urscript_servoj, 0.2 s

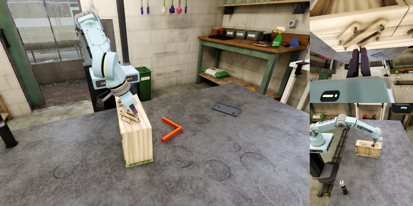R joints 14 63 19 55 -14 74 -117, 747 -1 201, 5 38 -92, -100 3 -4, 6. Torso joints 579. Base. Camera 1273 -138 521, -81 35 -48, 40 91 -2
servoj([0.2452, 1.0931, 0.3340, 0.9666, -0.2511, 1.2876, -2.0452])
rq_move(234)
set_torso([0.579])
set_base([0.000, 0.000, 0.0000])

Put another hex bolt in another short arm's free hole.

servoj([0.2453, 1.0961, 0.3342, 0.9668, -0.2503, 1.2845, -2.0450])
rq_move(255)
